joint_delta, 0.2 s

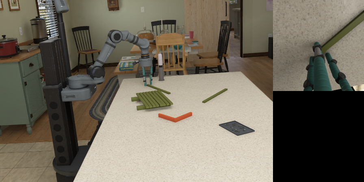R joints 12 -39 28 92 -19 70 -25, 558 141 18, 0 0 -100, 53 -85 0, 41. Torso joints 547. Base. Camera 728 -2238 631, -10 96 -27, 99 8 -8

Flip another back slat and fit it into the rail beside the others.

R497508489483489534471505 B500500500
